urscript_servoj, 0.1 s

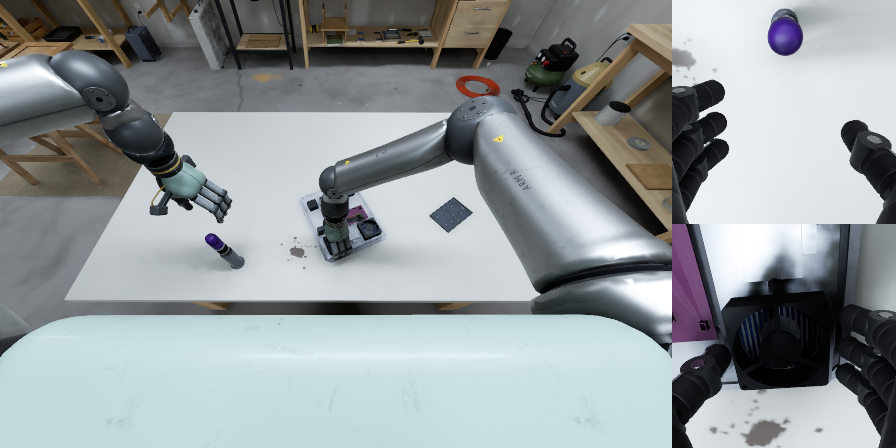R joints 87 2 -126 88 -54 -3 -28, 457 4 40, 0 0 -100, -91 -41 0, 74, tips 0 -47 145, 23 45 147, 0 45 147, -23 45 146. L joints 110 64 -111 119 -84 6 43, 444 339 268, 0 0 -100, 18 98 0, 80, tips 0 50 145, 23 -48 147, 0 -48 147, -23 -48 147. Torso joints 802. Base. Head 0 60. Camera 122 2 751, 50 0 -87, 0 -100 0
servoj([1.5105, 0.0394, -2.1921, 1.5376, -0.9402, -0.0452, -0.4959]) # right
rq_move(106) # right
set_thumb([0.000, -0.047, 0.145]) # right
set_index([0.023, 0.045, 0.147]) # right
set_middle([0.000, 0.045, 0.147]) # right
set_ring([-0.023, 0.045, 0.146]) # right
servoj([1.9249, 1.1198, -1.9329, 2.0775, -1.4616, 0.1126, 0.7586]) # left
rq_move(94) # left
set_thumb([0.000, 0.050, 0.145]) # left
set_index([0.023, -0.048, 0.147]) # left
set_middle([0.000, -0.048, 0.147]) # left
set_ring([-0.023, -0.048, 0.147]) # left
set_torso([0.802])
set_base([0.000, 0.000, 0.0000])
set_head([-0.0015, 1.0488])

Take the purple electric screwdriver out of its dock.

servoj([1.5361, 0.0487, -2.1736, 1.5673, -0.9603, -0.0368, -0.4805]) # right
rq_move(104) # right
set_base([0.000, 0.000, 0.0003])
